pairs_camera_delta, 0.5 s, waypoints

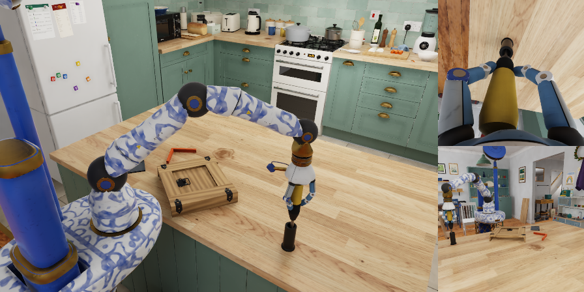R 253 177 1052, 3 87 50, 71 -37 60, 27, tips 0 -36 146, 13 5 145, -13 6 146. Base. Camera 868, 0 -87 -49

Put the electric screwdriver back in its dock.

position x=-1 y=+21 z=+11 rotation rx=-0.1 ry=+0.1 rz=+0.0 grip=-15 thumb thumb_x=+0 thumb_y=+38 thumb_z=-19 index index_x=-21 index_y=-21 index_z=-19 middle middle_x=+22 middle_y=-27 middle_z=-23 | base forward=+0 left=+0 turn_left=+0.0
